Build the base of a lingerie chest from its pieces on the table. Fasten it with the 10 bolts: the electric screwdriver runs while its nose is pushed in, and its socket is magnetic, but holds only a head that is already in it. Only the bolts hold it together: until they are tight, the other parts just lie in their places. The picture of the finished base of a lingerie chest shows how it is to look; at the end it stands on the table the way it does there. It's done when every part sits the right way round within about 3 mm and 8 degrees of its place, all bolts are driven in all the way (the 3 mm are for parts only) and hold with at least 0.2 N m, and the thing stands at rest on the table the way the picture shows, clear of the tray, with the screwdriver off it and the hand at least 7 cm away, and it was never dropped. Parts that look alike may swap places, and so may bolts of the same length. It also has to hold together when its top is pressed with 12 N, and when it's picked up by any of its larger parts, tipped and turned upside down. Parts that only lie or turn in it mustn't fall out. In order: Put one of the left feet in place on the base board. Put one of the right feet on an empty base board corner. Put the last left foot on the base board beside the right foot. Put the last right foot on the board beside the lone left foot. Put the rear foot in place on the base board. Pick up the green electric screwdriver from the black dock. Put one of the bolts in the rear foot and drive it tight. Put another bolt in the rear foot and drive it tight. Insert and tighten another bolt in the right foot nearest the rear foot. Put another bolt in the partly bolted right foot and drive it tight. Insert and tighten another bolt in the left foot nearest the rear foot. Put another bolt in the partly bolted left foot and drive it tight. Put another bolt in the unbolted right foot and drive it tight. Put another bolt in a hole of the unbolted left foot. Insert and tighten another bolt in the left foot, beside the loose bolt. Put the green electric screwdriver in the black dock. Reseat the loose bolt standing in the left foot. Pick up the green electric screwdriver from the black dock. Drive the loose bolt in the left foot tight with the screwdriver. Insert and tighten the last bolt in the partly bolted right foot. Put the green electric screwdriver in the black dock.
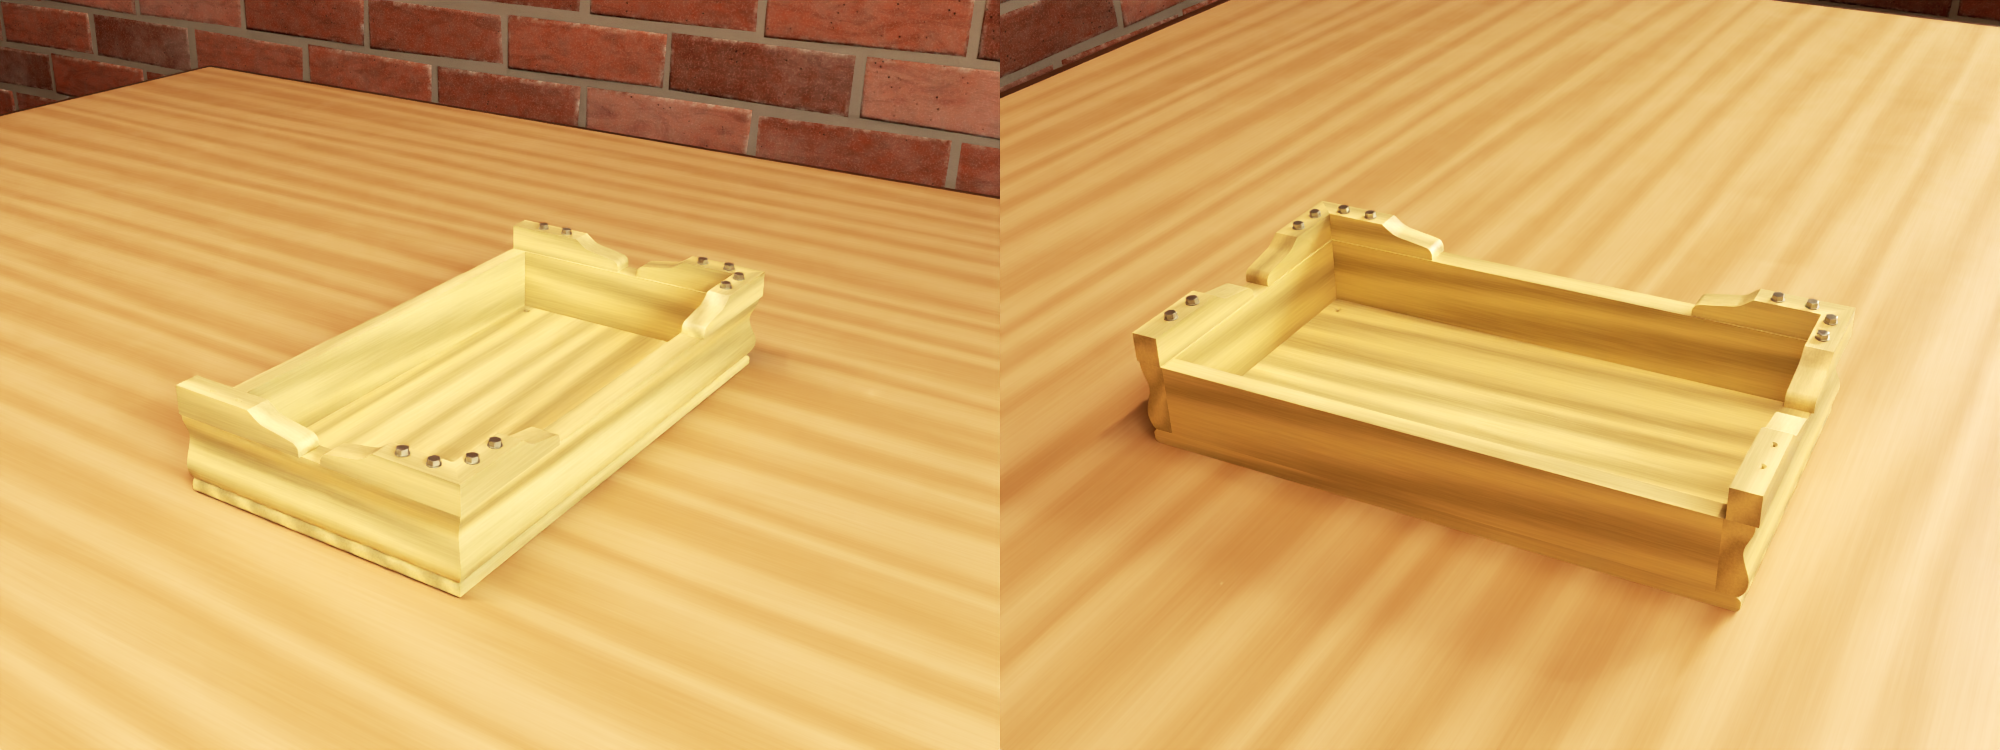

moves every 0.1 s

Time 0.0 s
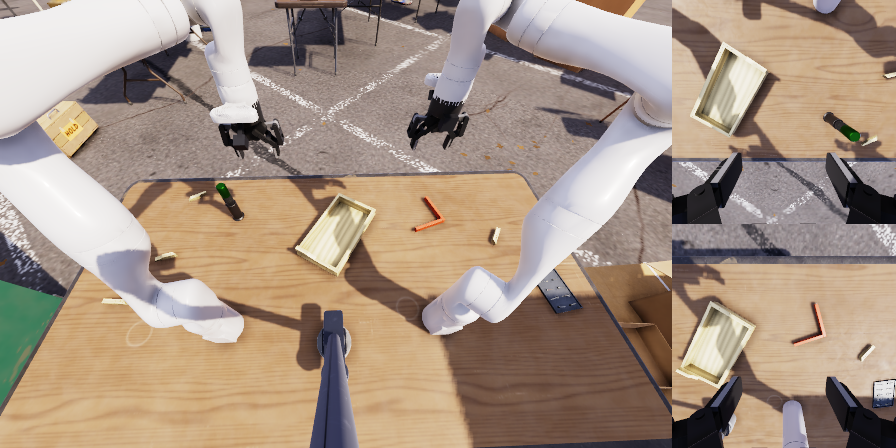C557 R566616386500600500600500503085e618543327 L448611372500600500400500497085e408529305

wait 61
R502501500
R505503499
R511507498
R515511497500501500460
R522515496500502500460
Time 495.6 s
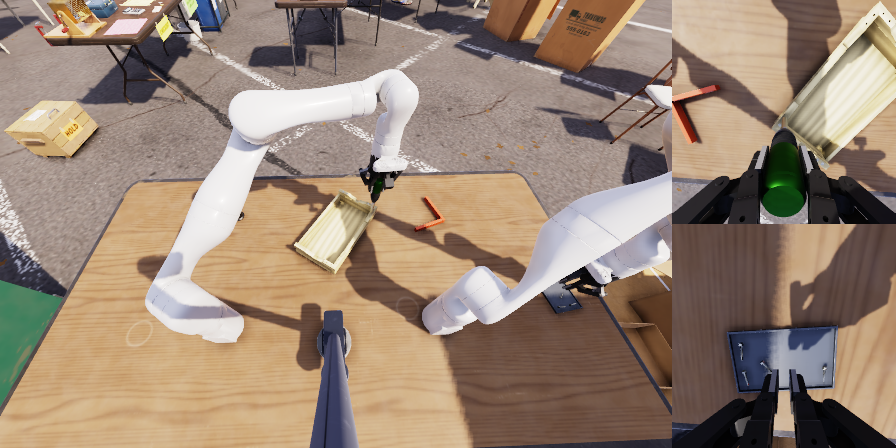C557 R686690310499600500487500599012e636550320 L534653381500600500401500489032e459574357

hold
hold
hold
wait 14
R500500499 L500505500
R501499496 L500502500
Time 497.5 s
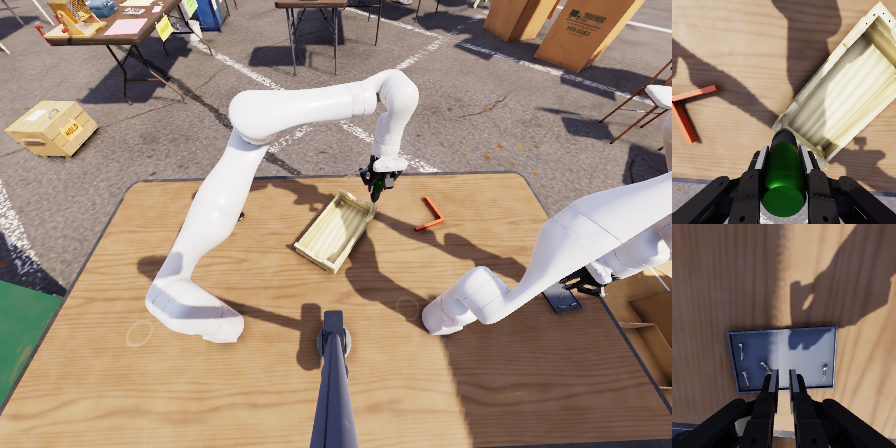C557 R686690310499600500487500599012e636550320 L534653381500600500401500489032e459574357

R503498493500499500500 L499499500500500499500
R506497490500497499500 L498498499501500498500
R508497486500495500500 L495499498502500495500
R511497480500494500500 L492499497503500493500
R511498479501494500500 L489499496504500490500
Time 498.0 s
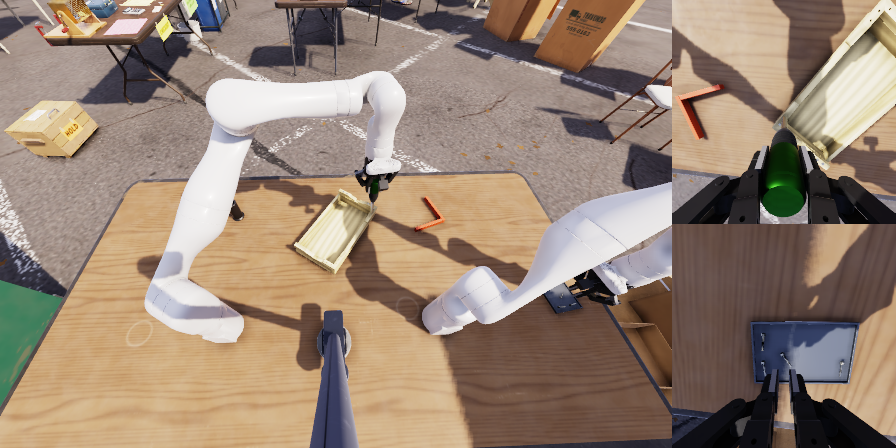C557 R690688302500600500480500598012e638550315 L531653379508600503401509489032e451569357

R510501482501495500500 L487500495504500488500e452481502
R508504486500496500500 L486501495505500487500e449485503
R505508490500497500500 L485502494505500487500
R503509494 L485502494505500487500
R502508497 L487503495504500488500
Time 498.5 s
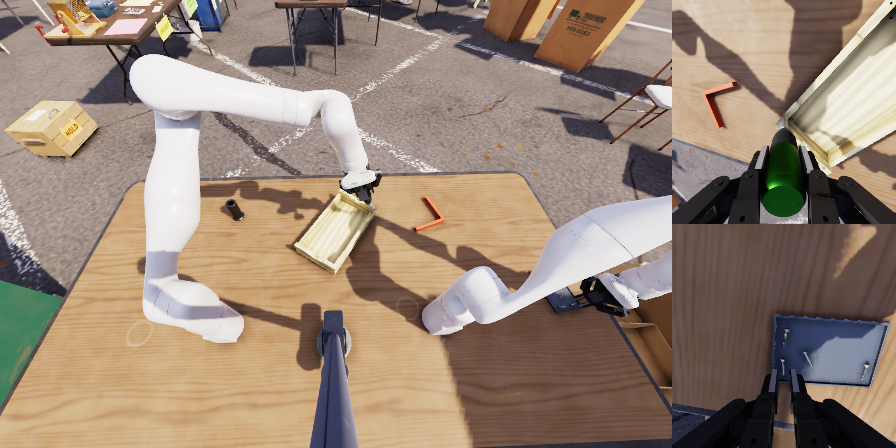C557 R693691297500600501475499597012e643552310 L523654376532594513406533491032e425559356

R500507499 L489502496504500490500
R499506499 L493498497502500493500
R500504500 L495495498501501496500
R500503500 L497492498501501498500
L495492498
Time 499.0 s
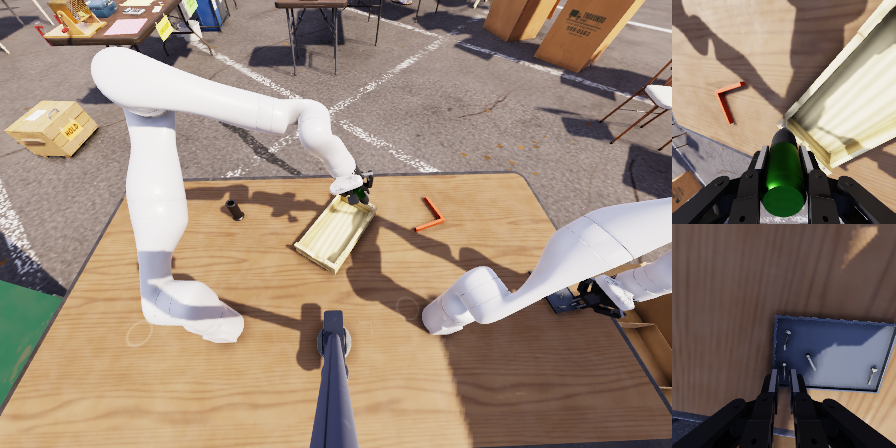C557 R693694296500600500475500597012e645553310 L520653375540590516409542493032e414555353

L493487498
R500500500 L490483496499499500500
L484481493498495500500
L478482491495490500500
L474485489492484501500
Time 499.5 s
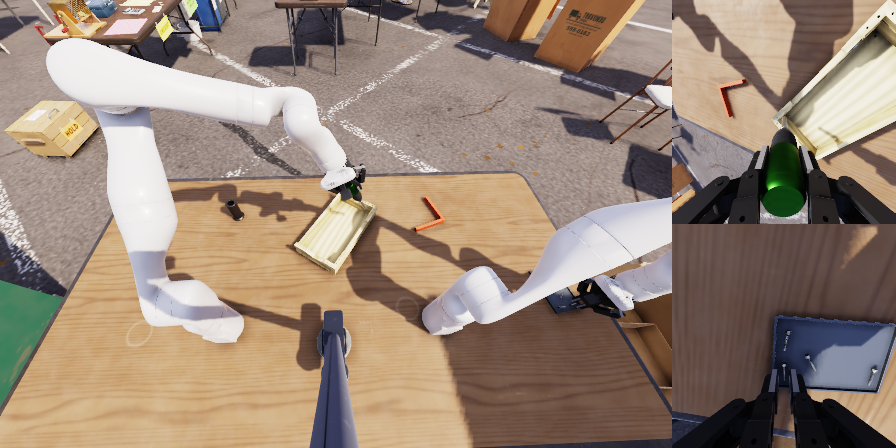C557 R693694296500600501475499597012e645553310 L511644371539591516411541481032e407549346

L473489489489478501500
L473492488488475501500
L472495489488474501500
L472497488488473501500
L472497488489473502500
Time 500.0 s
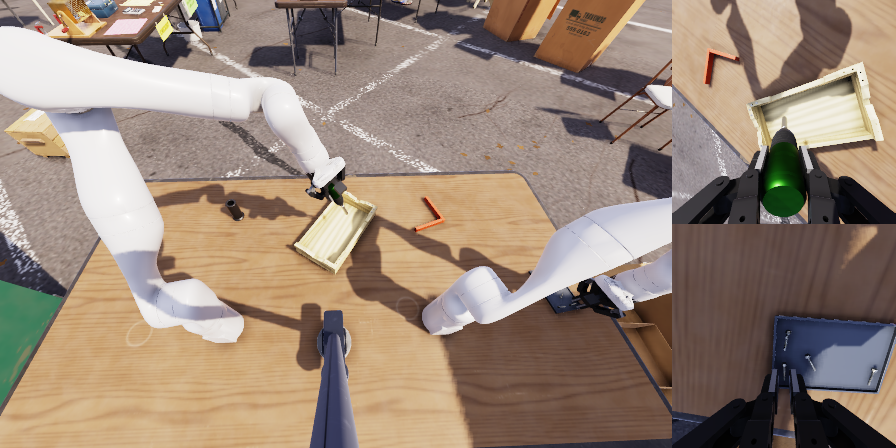C557 R693694296500600501475499597012e645553310 L497641365530594512430531436032e402541333

L472497489490473502500e495488476
L472498489490473502500
L471499488491473502500
L472499489491473502500
L471499488492473503500
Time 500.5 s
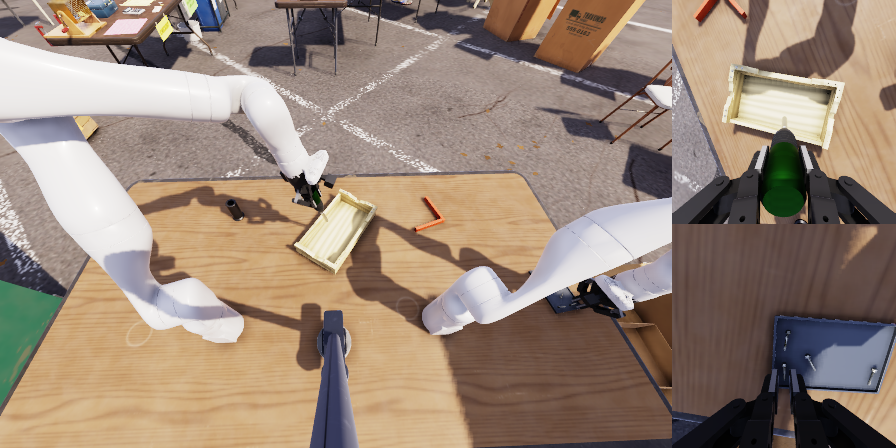C557 R693694296500600501475499597012e645553310 L482641359522597509470515406032e400534318

L471498489492473503500
L472498488493473503500
L471499489493472503500
L472499489494472503500
L472499489494472504500
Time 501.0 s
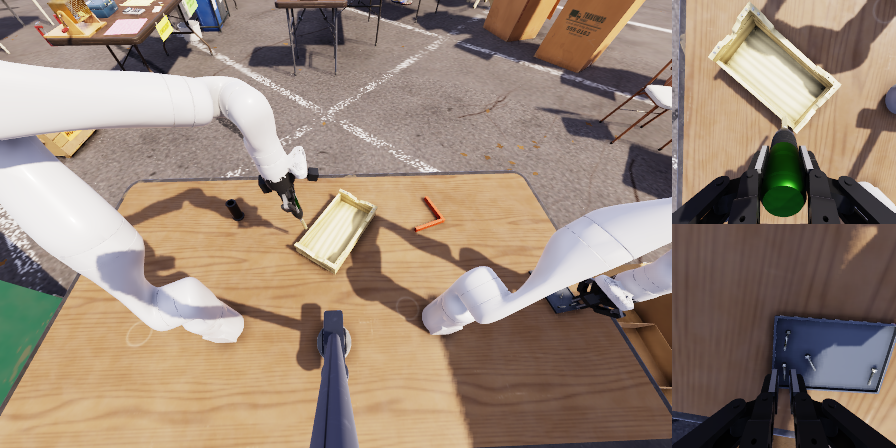C557 R693694296500600501475499597012e645553310 L467640353513599506519503402032e403529302

L471498488495472504500
L471498489495472504500
L472499488496473504500
L472498489496473505500
L475498489497476504500
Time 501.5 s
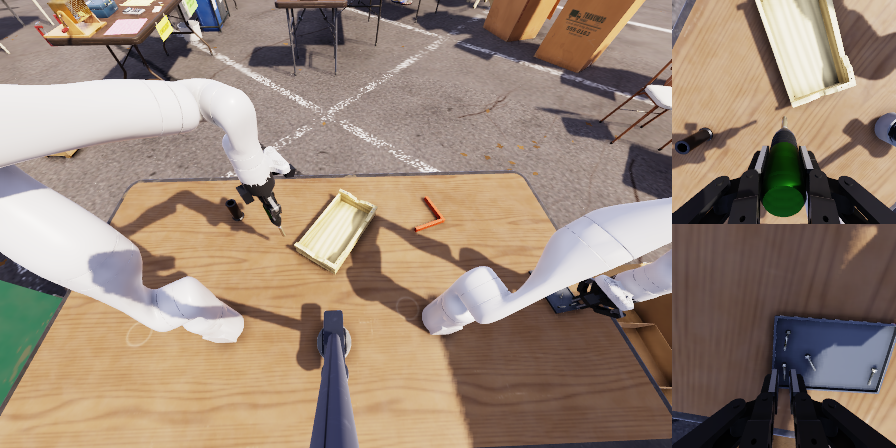C557 R693694296500600501475499597012e645553310 L452640347503600502565499424032e409527287

L477499491498480504500
L480499491499486503500
L482499493499491502500
L487499494499496501500
L491499496500498501500
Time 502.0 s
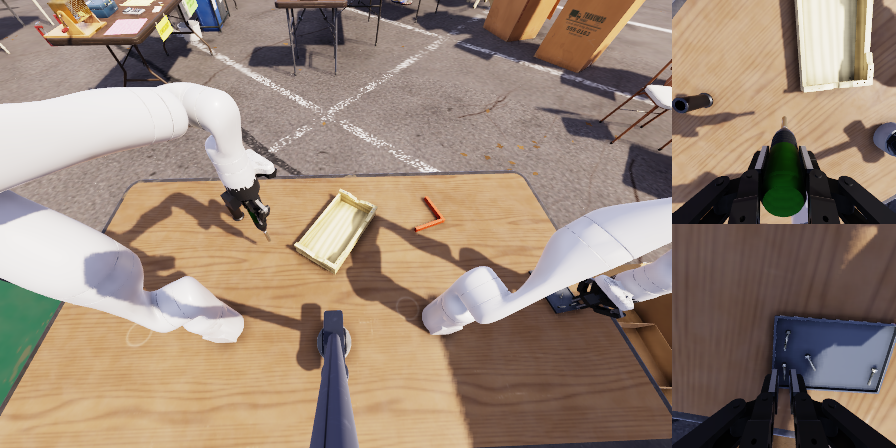C557 R693694296500600501475499597012e645553310 L443639343500600500578500437032e414527278

L495499497
L497499499
L498499500
hold
hold
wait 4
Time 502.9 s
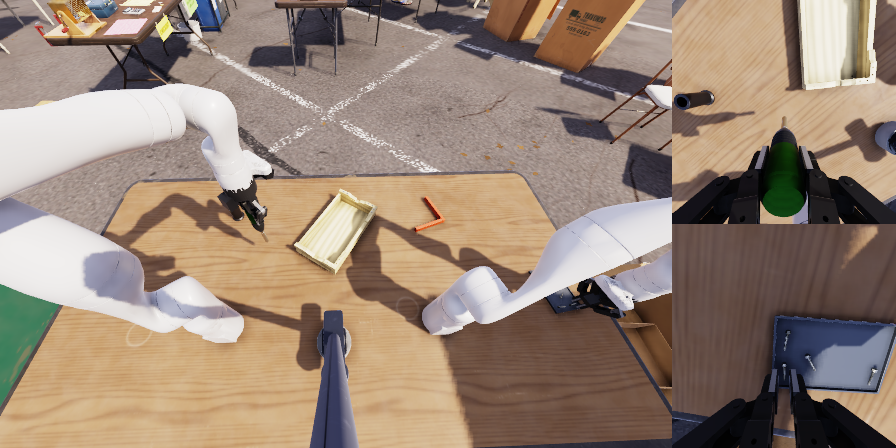C557 R693694296500600500475500597012e645553310 L442639342499600501578501438032e416527275

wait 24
R500501500
R500503500
R499505500
R499506500
R499506500
